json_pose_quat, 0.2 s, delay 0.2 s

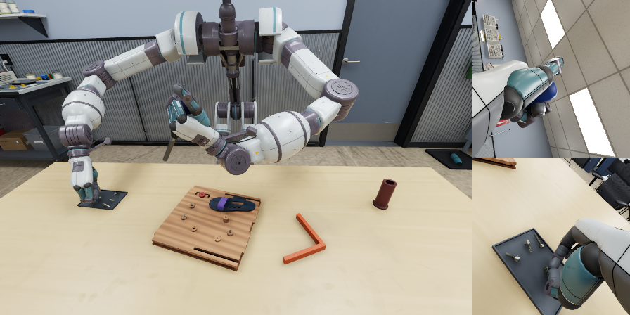R 670 -481 8, 0 -1 -100, 94 33 0, 0, tips 24 50 133, 28 66 135, 9 55 81. L 707 -82 426, -46 -51 73, -86 44 -25, 0, tips 86 -117 98, 31 -42 89, 7 -41 73. Base. Camera 1233 127 550, -85 -9 -52, -8 100 -3
{"right": {"position": [0.670, -0.481, 0.008], "rotation": [0.002, 0.577, 0.817, -0.003], "gripper": 0.000, "thumb": [0.024, 0.050, 0.133], "index": [0.028, 0.066, 0.135], "middle": [0.009, 0.055, 0.081]}, "left": {"position": [0.707, -0.082, 0.426], "rotation": [0.767, 0.085, -0.360, 0.524], "gripper": 0.000, "thumb": [0.086, -0.117, 0.098], "index": [0.031, -0.042, 0.089], "middle": [0.007, -0.041, 0.073]}, "base": [0.000, 0.000, 0.000]}

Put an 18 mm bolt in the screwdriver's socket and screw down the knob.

{"right": {"position": [0.664, -0.473, 0.007], "thumb": [0.024, 0.047, 0.133], "index": [0.027, 0.069, 0.135], "middle": [0.009, 0.054, 0.087]}, "left": {"position": [0.707, -0.082, 0.427], "rotation": [0.767, 0.085, -0.362, 0.523], "thumb": [0.084, -0.118, 0.098], "index": [0.031, -0.043, 0.082], "middle": [0.008, -0.045, 0.070]}}
